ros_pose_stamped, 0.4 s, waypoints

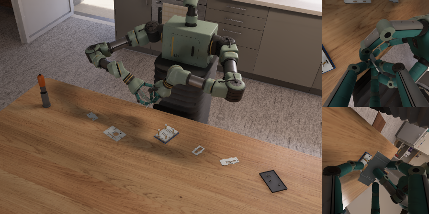R 398 -63 132, 0 82 -57, 0 57 82, 61, tips 0 -38 141, 33 19 142, -34 20 141. L 390 -58 134, -7 -52 -85, 0 -85 52, 0, tips 0 8 146, 5 -5 145, -6 -6 145. Base. Camera 1665 475 1158, -74 -28 -61, -39 92 4
right_pose: {position: {x: 0.3976, y: -0.0633, z: 0.1315}, orientation: {x: 0.001, y: 0.886, z: 0.464, w: 0.001}}
right_gripper: {position: 0.0608}
right_thumb: {thumb_x: 0.0000, thumb_y: -0.0381, thumb_z: 0.1408}
right_index: {index_x: 0.0331, index_y: 0.0193, index_z: 0.1422}
right_middle: {middle_x: -0.0336, middle_y: 0.0197, middle_z: 0.1408}
left_pose: {position: {x: 0.3901, y: -0.0582, z: 0.1340}, orientation: {x: 0.962, y: -0.011, z: -0.035, w: 0.270}}
left_gripper: {position: 0.0000}
left_thumb: {thumb_x: 0.0000, thumb_y: 0.0082, thumb_z: 0.1460}
left_index: {index_x: 0.0047, index_y: -0.0053, index_z: 0.1455}
left_middle: {middle_x: -0.0063, middle_y: -0.0058, middle_z: 0.1450}
base: {forward: 0.0000, left: 0.0000, turn_left: 0.000}

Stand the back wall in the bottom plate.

right_pose: {position: {x: 0.3965, y: -0.0684, z: 0.1358}, orientation: {x: 0.001, y: 0.886, z: 0.464, w: 0.002}}
right_gripper: {position: 0.0666}
right_thumb: {thumb_x: 0.0000, thumb_y: -0.0392, thumb_z: 0.1413}
right_index: {index_x: 0.0398, index_y: 0.0221, index_z: 0.1444}
right_middle: {middle_x: -0.0336, middle_y: 0.0194, middle_z: 0.1409}
left_pose: {position: {x: 0.3908, y: -0.0595, z: 0.1350}, orientation: {x: 0.962, y: -0.011, z: -0.035, w: 0.271}}
left_gripper: {position: 0.0036}
left_thumb: {thumb_x: 0.0000, thumb_y: -0.0061, thumb_z: 0.1377}
left_index: {index_x: -0.0108, index_y: 0.0071, index_z: 0.1336}
left_middle: {middle_x: 0.0093, middle_y: 0.0051, middle_z: 0.1340}
